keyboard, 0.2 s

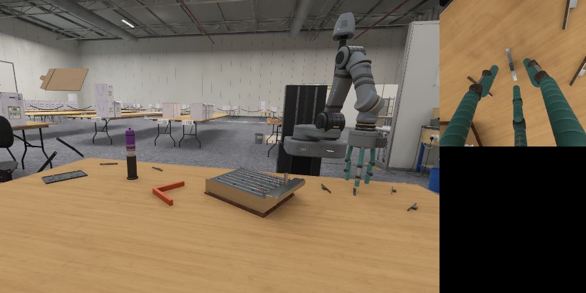R 551 275 788, 0 100 0, 100 0 -4, 62. Base. Camera 1086, 0 19 98, 100 -2 0

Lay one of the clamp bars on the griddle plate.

> f3
